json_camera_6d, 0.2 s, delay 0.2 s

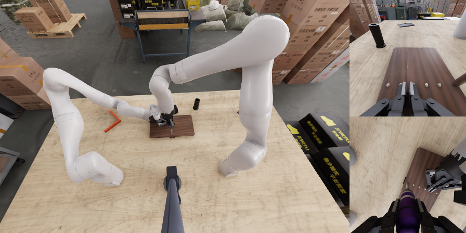R -30 34 736, 7 54 84, -41 -75 52, 33. L -50 32 910, 83 26 50, 7 83 -56, 6. Camera 814, 0 -56 -83
{"right": {"position": [-0.030, 0.034, 0.736], "rotation": [-0.909, 0.382, -0.168, -0.411, -0.747, 0.523], "gripper": 0.033}, "left": {"position": [-0.050, 0.032, 0.910], "rotation": [0.560, -0.496, -0.664, 0.073, 0.828, -0.556], "gripper": 0.006}}

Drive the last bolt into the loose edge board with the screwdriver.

{"right": {"position": [-0.030, 0.036, 0.738], "rotation": [-0.909, 0.382, -0.168, -0.410, -0.747, 0.524], "gripper": 0.023}, "left": {"position": [-0.051, 0.035, 0.913], "rotation": [0.568, -0.496, -0.657, 0.074, 0.826, -0.559], "gripper": 0.008}}
